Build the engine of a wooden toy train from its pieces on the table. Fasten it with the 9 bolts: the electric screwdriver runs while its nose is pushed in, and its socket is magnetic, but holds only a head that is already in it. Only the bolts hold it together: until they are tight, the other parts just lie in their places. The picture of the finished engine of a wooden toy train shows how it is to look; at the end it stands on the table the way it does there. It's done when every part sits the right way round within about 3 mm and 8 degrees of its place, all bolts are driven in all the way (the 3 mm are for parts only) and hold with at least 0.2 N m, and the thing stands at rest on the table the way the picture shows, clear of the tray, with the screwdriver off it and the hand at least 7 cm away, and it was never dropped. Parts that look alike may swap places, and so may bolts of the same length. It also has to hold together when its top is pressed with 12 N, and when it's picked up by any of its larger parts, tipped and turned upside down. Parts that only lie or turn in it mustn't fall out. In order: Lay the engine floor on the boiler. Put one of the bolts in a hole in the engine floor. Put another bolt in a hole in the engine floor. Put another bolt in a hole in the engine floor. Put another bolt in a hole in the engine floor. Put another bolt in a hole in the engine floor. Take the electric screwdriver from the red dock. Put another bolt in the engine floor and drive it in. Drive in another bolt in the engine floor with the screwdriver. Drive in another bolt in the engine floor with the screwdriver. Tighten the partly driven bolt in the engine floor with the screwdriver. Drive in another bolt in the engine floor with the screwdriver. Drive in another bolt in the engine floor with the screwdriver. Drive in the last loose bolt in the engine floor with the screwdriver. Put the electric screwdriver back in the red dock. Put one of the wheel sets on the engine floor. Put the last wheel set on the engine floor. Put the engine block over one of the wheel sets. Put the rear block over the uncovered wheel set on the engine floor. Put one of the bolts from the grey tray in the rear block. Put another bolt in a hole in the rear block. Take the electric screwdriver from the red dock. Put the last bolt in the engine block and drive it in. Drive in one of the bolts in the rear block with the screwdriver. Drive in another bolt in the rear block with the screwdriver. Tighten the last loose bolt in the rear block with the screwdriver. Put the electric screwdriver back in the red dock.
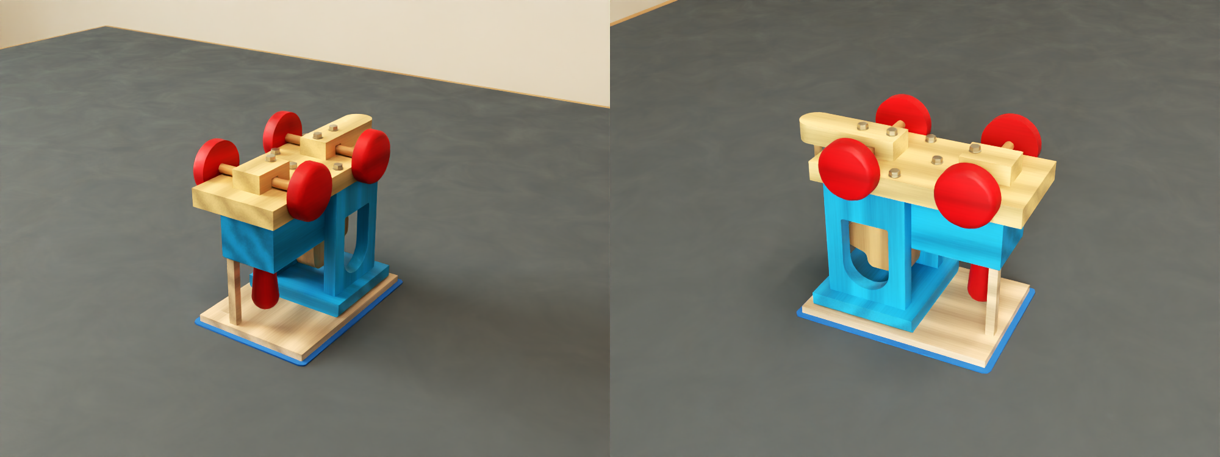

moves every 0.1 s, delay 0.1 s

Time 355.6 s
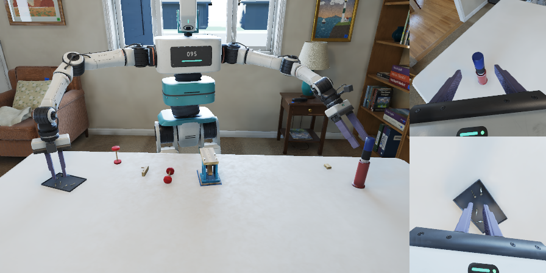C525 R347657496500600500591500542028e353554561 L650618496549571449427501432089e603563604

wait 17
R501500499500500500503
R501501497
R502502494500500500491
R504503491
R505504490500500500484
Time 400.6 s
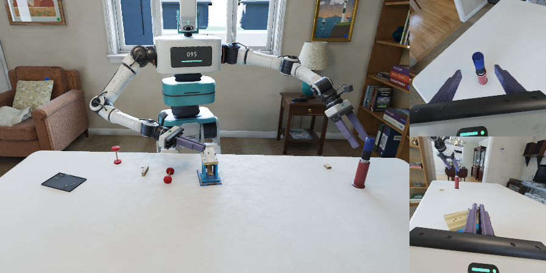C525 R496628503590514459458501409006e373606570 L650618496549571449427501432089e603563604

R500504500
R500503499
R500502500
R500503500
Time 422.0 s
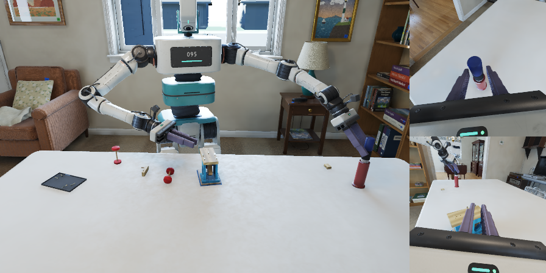C525 R483623505588524460456512411017e359586565 L655627488549571449427501432046e594567591

R455510495520505507500 L505509493
R455512494521506507500 L504507495
R453512493520507507500 L503504497500500500503
R451514493520507508503e490467506 L501502498
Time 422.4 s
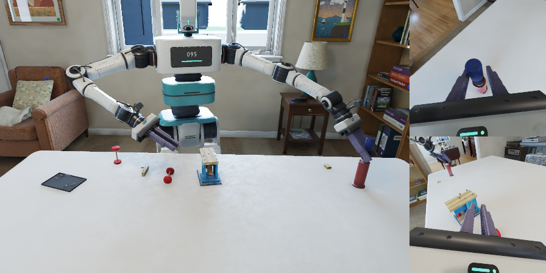C525 R463628502581545462446533422015e352564564 L657630486548571449427501432046e589569585

R449513492521509509500 L501500499
R448513492521510509504
R449512493520511509500 L501501501500500500496
R450512495520512510500
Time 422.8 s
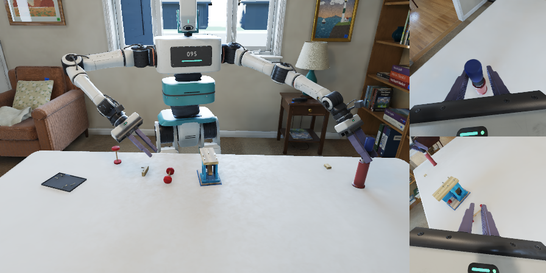C525 R440633499569566469431546444019e348555569 L657630485548571449427501432049e588569584

R449511495519513510500 L500500500
R449510494518514511503 L500500500500499500505
R450511493517515511500
R450512493516515511500
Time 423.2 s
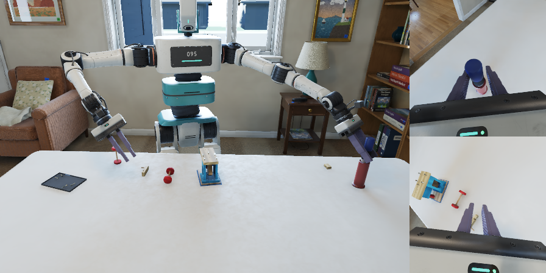C525 R417638496551583476415545474022e347553571 L657630485549571449427501431044e588569584

R449511493516516512500
R448510493515517512503
R448509492513517513500
R449510493512517513500e508495486
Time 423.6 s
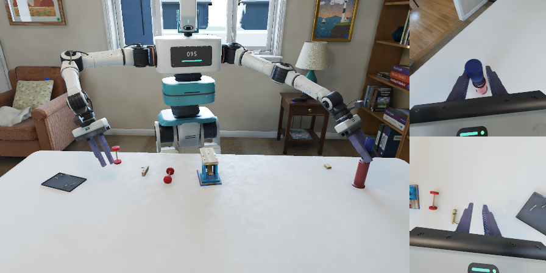C525 R394643493530594486405531506025e348553568 L657630485549571449427501431044e588569584

R449510493511517514500 Le501501501
R448511494510517514503e511497483
R451511494509517513500 Le502502501
R459514495507514512500e513499482
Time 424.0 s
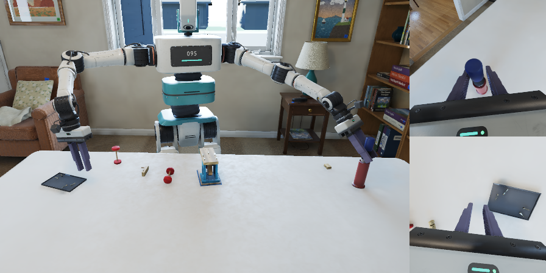C525 R372647490509600496407510534028e352552561 L657630485549571449427501431044e588568584

R472520497504509509500 Le502503502
R485520496501505505500e509503488
R493520500
R499511499
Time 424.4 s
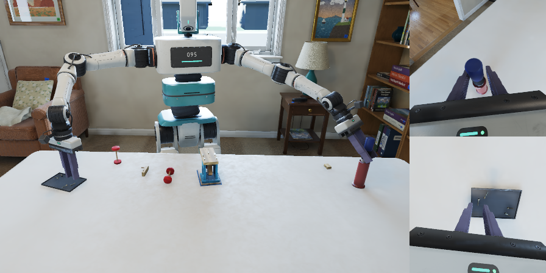C525 R363655489500600500410500543028e357554556 L657630485549571449427501431044e589569584

R500506501500500501500
hold
hold
hold
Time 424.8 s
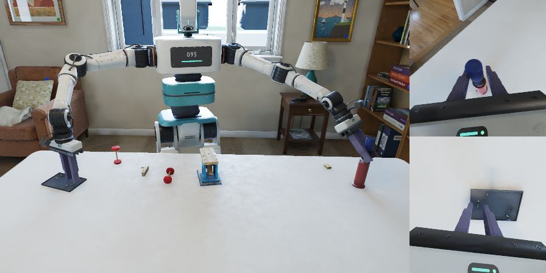C525 R363657489499600500410499543028e357555556 L657630485549571449427501431044e588569584

L500500500500501500460
L500500500500500500460
L500500500500500500460
hold
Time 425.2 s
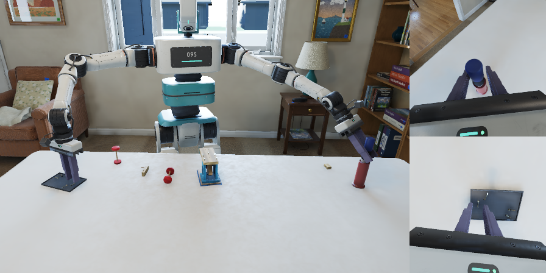C525 R363657489499600500410499543028e357555556 L657630485549571449427501432044e589569584

hold
L499500500500500500469
hold
R500501500
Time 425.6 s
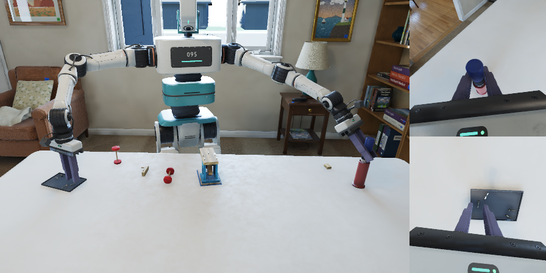C525 R363657489499600500410499543028e357555556 L657630486549571449427501432030e589569585

hold
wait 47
R500500500500500500496
hold
R499501501500500500487
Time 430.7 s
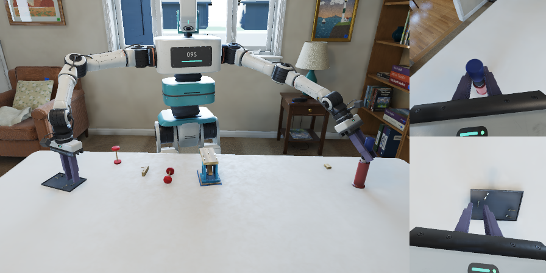C525 R363657489499600500410499543026e357555555 L657630486549571449427501432030e589569585

R500503501
R500505501500500500495
R500506501
R501507501500499500500
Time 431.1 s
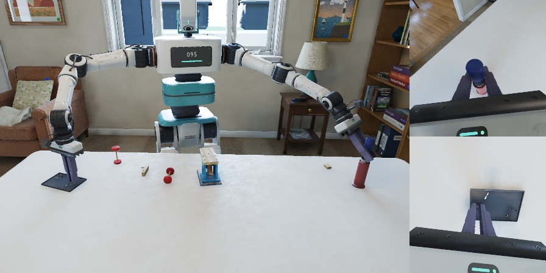C525 R363659490499600500410499543010e357555555 L657630486549571449427501432030e589569585

R501507500
R501507500
R500506500
R500504500
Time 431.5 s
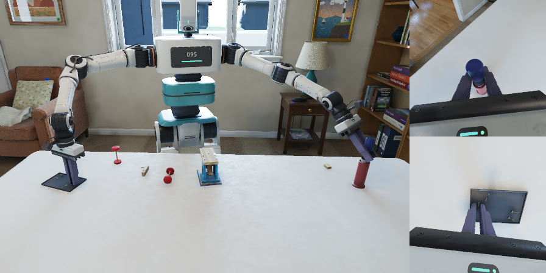C525 R364662490499600500410499543010e358557555 L657630486549571449427501432030e589569585

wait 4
R500501500500500500490
hold
hold
hold
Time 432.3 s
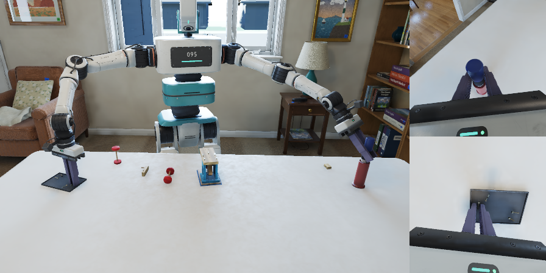C525 R364662490499600500410499543010e358557554 L657630486549571449427501432030e589569585

hold
hold
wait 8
R499499500
R499496500
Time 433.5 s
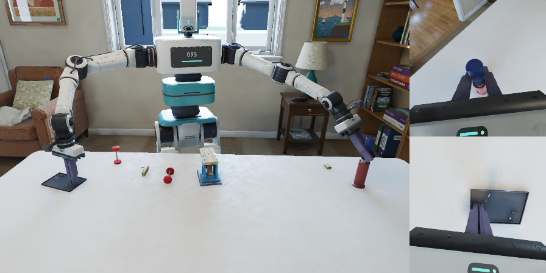C525 R364662490499600500410499543002e358557555 L657630486549571449427501432030e589569585

R500493500
R500491503
R500493510
R501497515
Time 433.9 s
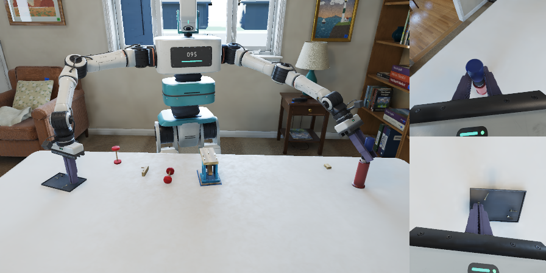C525 R363659491499600500410499543002e356555557 L657630486549571449427501432030e589569585

R501501513500500499500
R500504508
R500507504
R500508502
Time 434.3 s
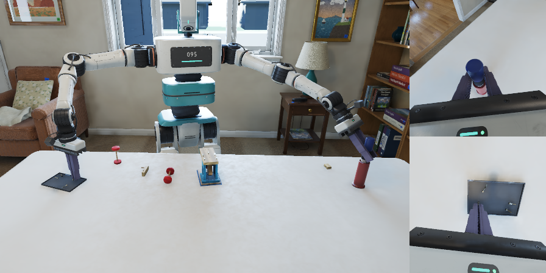C525 R364660496500600500409500542002e353555560 L657630486549571449427501432030e589569585

R500506500
R500504499
hold
hold
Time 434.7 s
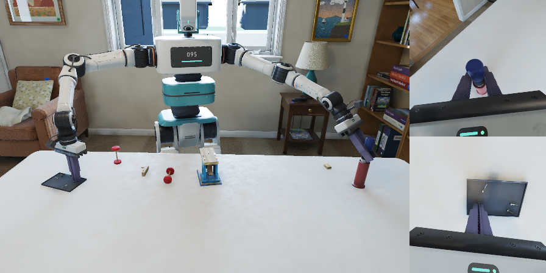C525 R364662496500600500410500543002e354556560 L657630486549571449427501432030e589569585

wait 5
R500500500500500500514
R500500500500500500506
R500500500500500500507
hold
hold
hold
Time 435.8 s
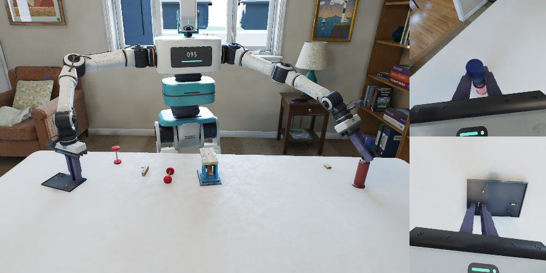C525 R364662496500600500409500543011e354556560 L657630486549571449427501432030e589569585

hold
hold
R500500500500500500503
hold
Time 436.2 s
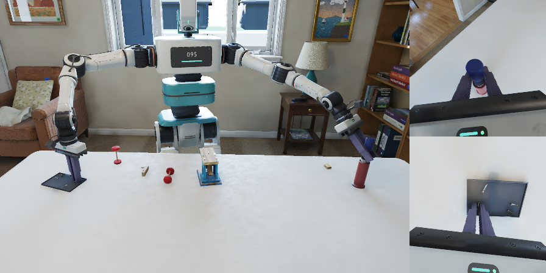C525 R364662496500600500409500543011e354556560 L657630486549571449427501432030e589569585

hold
R499499498
R497498495
R495498490
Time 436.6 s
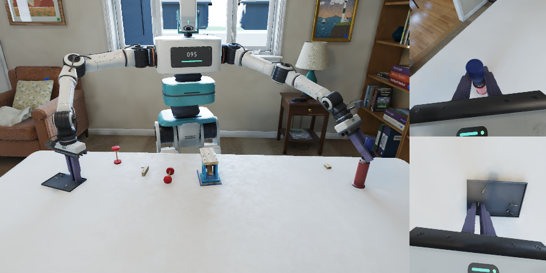C525 R363662495500600500410500543011e354556559 L657630486549571449427501432030e589569585

R494500488500500500504
R496502490
R497502494
R498502497
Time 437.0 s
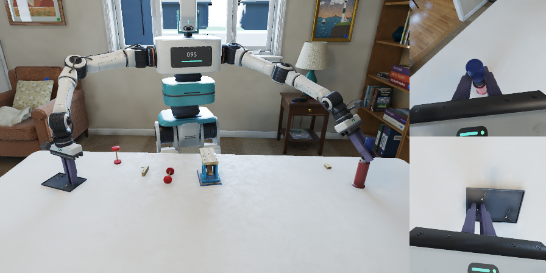C525 R361662491500600500410500543015e357557556 L657630486549571449427501432030e589569585

R499502499500500500497
hold
hold
hold
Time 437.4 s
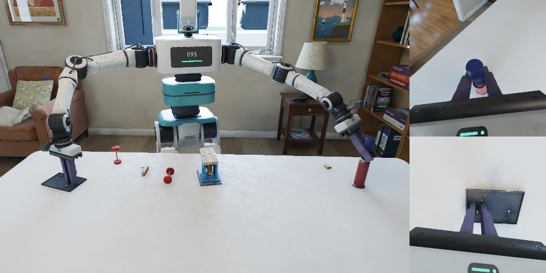C525 R361662491500600500410500543012e357557556 L657630486549571449427501432030e589569585

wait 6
R500501500500500500488
hold
hold
hold
hold
hold
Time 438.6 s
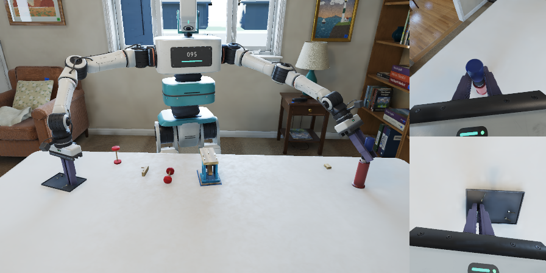C525 R361662491500600500410500543006e357557556 L657630486549571449427501432030e589569585

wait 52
R500500500 L499499499
R500497500 L499496500
R501490500 L499490500
R502480501499499499500 L500479499
R508475501498496497500 L502469500
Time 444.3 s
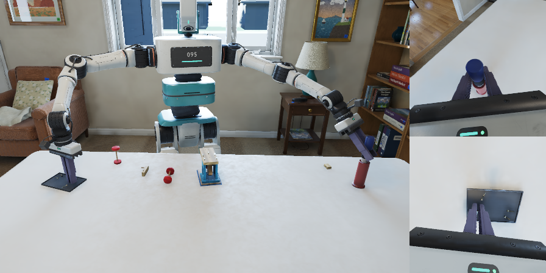C525 R362658491500600500409500542006e355555558 L657626485549571449427501432030e590567586

R520475502495490492500 L501463501
R533479503492485488500 L500459501
R542486505489481485500 L499455501
R549490507487478485500 L496457501
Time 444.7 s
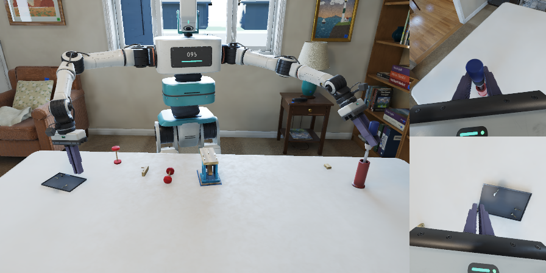C525 R375649492517598490404519521006e349553567 L657609486549571449427501432030e594559589

R551491508485477486500 L490464502501502500500
R551491509485477487500 L481473506501505501500
R552490510485477489500 L469484510502508501500
R552489509485478490500 L459492512503510501500
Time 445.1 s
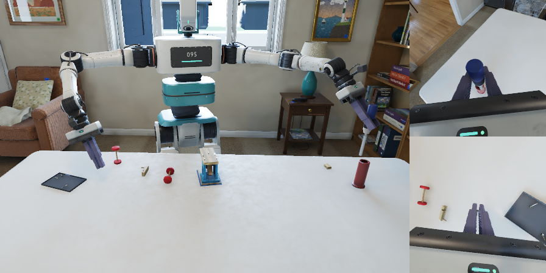C525 R398644496540589479409536481006e345554575 L648597488545572447423502437030e600555596

R549490509485480491500 L453499512503511502500
R548491509484481492500 L450502513503512502500
R549491510484482492500e501499498 L450502514503513502500
R549491510484483492500 L450501514502513502500
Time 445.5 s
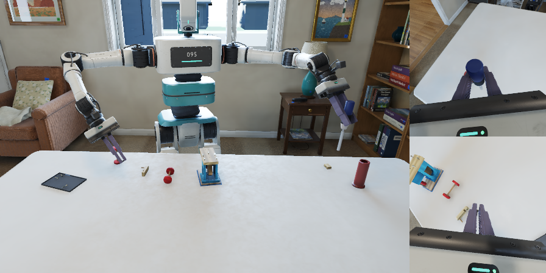C525 R420640500558577473425538447006e345555576 L627596494534575443413503452030e605554607

R549491509484485492500 L449501514502512502500
R549491508484487492500 L449501514502512501500
R549489509484487492500 L451499513502513501500
R548487509484488492500 L451500513502513501500
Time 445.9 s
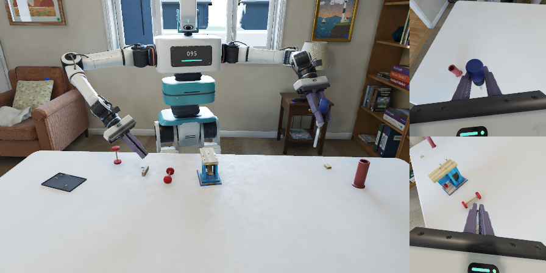C525 R441636504572562470443530424006e347557571 L606596500522577440405503468030e607554613

R547488509484490493500 L450500513501513502500
R546489508485492493500 L449501513501513502500
R547488510485493492500 L449500513501513501500
R547488511486495491500 L449500514500512501500
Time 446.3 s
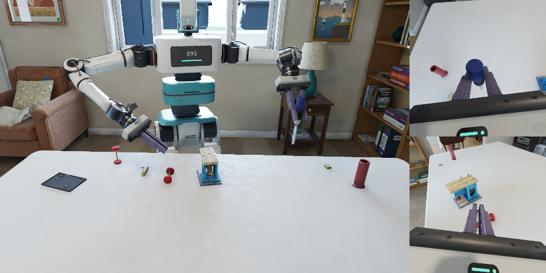C525 R462631509583546468456517412006e350565567 L584597505509578438401502487030e608554615

R547488510487497491500 L449498514500512501500
R548488510488499491500 L450497514499513501500
R547488510489501491500 L450498514499513501500
R545489509490502492500 L450499514499512501500
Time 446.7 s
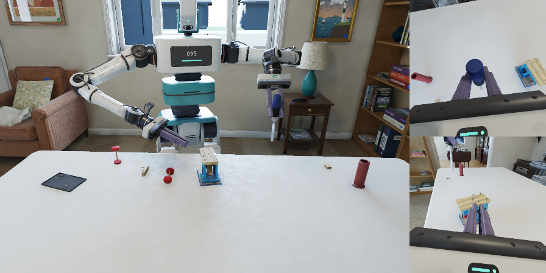C525 R483626513588528463460506409006e357582565 L562596512497577436400501506030e607555615

R543490509492503493500e525540498 L450498514499512501500
R537495508493503494500 L451498514499513501500
R526502506495502495500 L452498515498513501500e496499489
R516506503497501497500e515521507 L451498515497512501500
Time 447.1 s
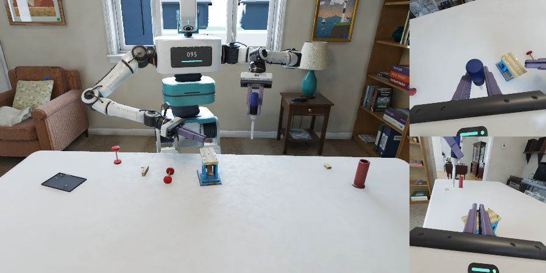C525 R498623516589517457457500410006e366595565 L543596517486576436403500522030e606556611

R506508501 L451499514497512501500
R501507501 L452499514498512501500
L454500514498511500500
L460498511497510500500
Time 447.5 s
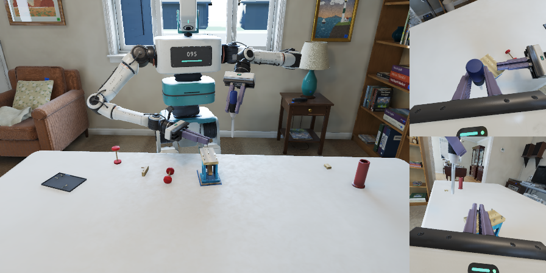C525 R500626517589515456456500410006e370602568 L519595524473573437409501541030e603556602

L472497508498507501500
L484497505499504501500
L494498502
hold
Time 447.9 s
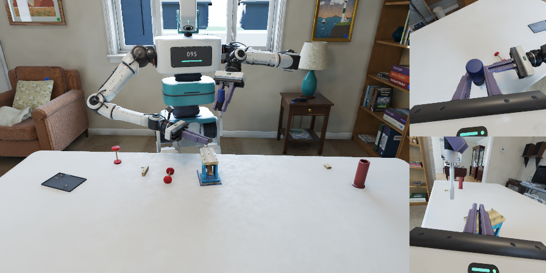C525 R500626517589515457456500410006e370602568 L511595526468571438412502547030e600557598

hold
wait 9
R500502500
R500504500499500500500
R500504500
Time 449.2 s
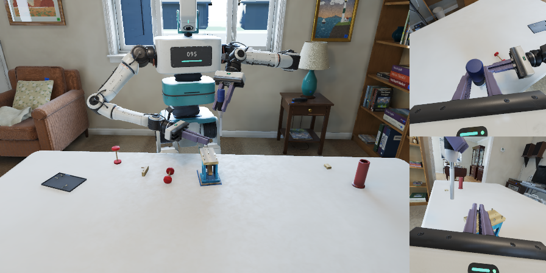C525 R500627517589515457456499410006e370602569 L511595526468571438412501547030e601557598

R500505500
R500504500
R500503500
R500503500
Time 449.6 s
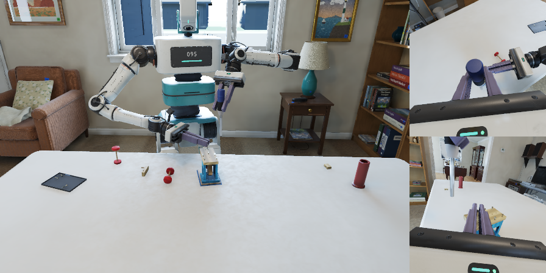C525 R500629517589514456456499410006e371604571 L511595526468571438412501547030e601557598

R500503500
R500502500
R500502500
R500503500
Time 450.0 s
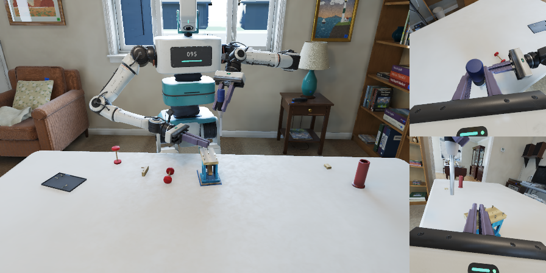C525 R500630517589514456456499410006e371605572 L511595526468571438412501547030e601557598

R500503500
R500503500
hold
R500501500
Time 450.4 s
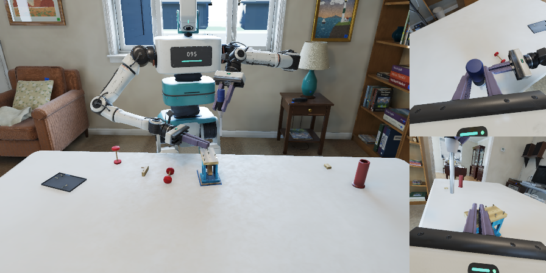C525 R500631517589515456456499410006e372606573 L511595526468571438412501547030e601557598

hold
hold
hold
R500500500500500500507
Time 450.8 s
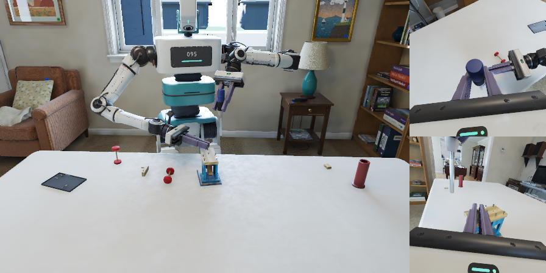C525 R500631517589515456456499410006e372607573 L511595526468571438412501547030e601557598

hold
R499502500500500500515
R499503501500500500506
hold
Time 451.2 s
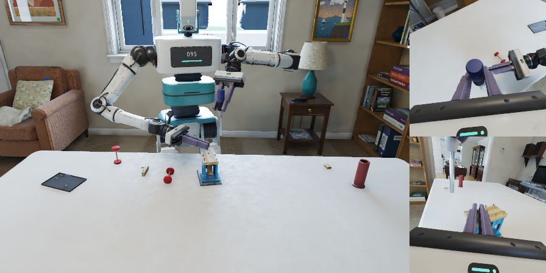C525 R500632517589515456456499410021e372607574 L511595526468571438412501547030e601557598

R500500500500500500497
R500499499500500500497
hold
R500500500
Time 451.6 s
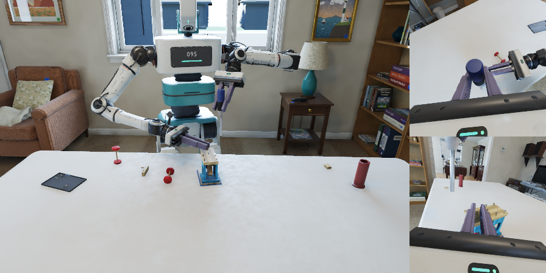C525 R500632517589515456456499410018e372607574 L511595526468571438412501547030e601557598

hold
R500500500500500500497
hold
hold
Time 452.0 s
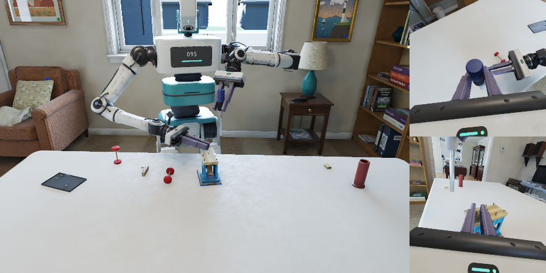C525 R500632517589515456456499410013e372607574 L511595526468571438412501547030e601557598

hold
hold
hold
hold
